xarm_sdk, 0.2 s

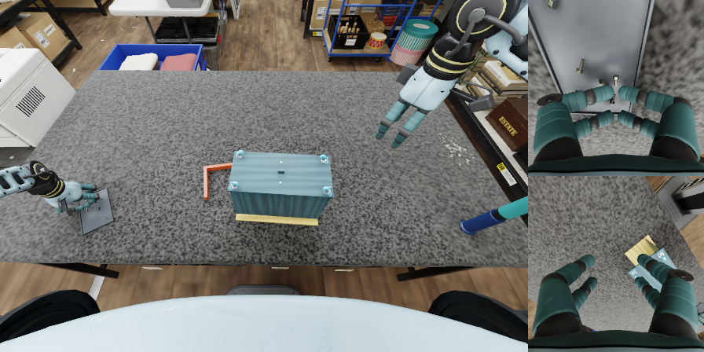R 452 -289 1099, 0 0 -100, -71 71 0, 56, tips 18 -36 131, 19 36 131, -19 36 131, -19 -36 131. L 427 617 763, 11 7 -99, -53 85 0, 4, tips 19 10 109, 19 -10 109, -19 -10 109, -19 10 109. Base. Head 0 58. Camera 122 1 1435, 53 0 -85, 0 -100 0
right.set_servo_cartesian([452.4, -288.8, 1099.2, 179.9, 0.0, -135.0])
right.set_gripper_position(426)
right.move_thumb(18.3, -36.0, 131.3)
right.move_index(18.6, 36.1, 131.2)
right.move_middle(-18.6, 36.1, 131.1)
right.move_ring(-18.6, -36.1, 131.3)
left.set_servo_cartesian([426.6, 617.0, 762.9, 180.0, 7.8, -148.3])
left.set_gripper_position(29)
left.move_thumb(18.5, 10.0, 109.1)
left.move_index(18.6, -10.0, 109.3)
left.move_middle(-18.6, -10.0, 108.9)
left.move_ring(-18.6, 10.1, 108.8)
base.move(0.0, 0.0, 0.0)
head.move(0.1, 58.1)

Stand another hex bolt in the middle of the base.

right.set_servo_cartesian([452.2, -288.9, 1099.3, 179.9, 0.0, -135.0])
right.set_gripper_position(429)
right.move_thumb(18.2, -36.3, 131.2)
right.move_index(18.6, 36.4, 131.2)
right.move_middle(-18.6, 36.6, 131.3)
right.move_ring(-18.6, -36.4, 131.3)
left.set_servo_cartesian([426.9, 617.5, 759.5, 180.0, 7.8, -148.3])
left.set_gripper_position(28)
left.move_thumb(18.5, 9.9, 109.1)
left.move_index(18.6, -10.3, 108.6)
left.move_middle(-18.6, -10.0, 108.6)
left.move_ring(-18.6, 10.4, 108.9)
